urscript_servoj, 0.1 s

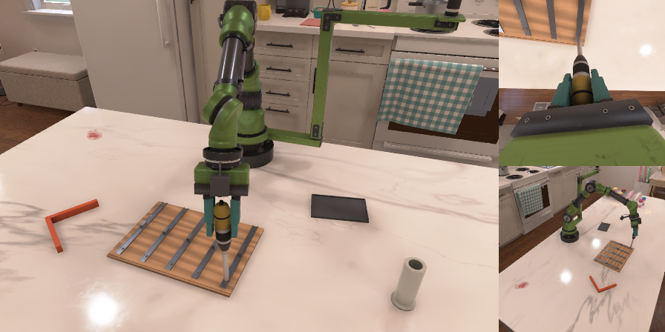R joints -15 30 -1 83 -14 56 -18, 528 135 168, 31 8 -95, -28 96 -1, 35. Camera 988 351 632, -79 -28 -54, -33 95 -1
servoj([-0.2650, 0.5233, -0.0213, 1.4514, -0.2468, 0.9829, -0.3063])
rq_move(161)

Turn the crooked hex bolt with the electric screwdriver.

servoj([-0.2558, 0.5139, -0.0173, 1.4355, -0.2472, 1.0164, -0.3261])
rq_move(255)
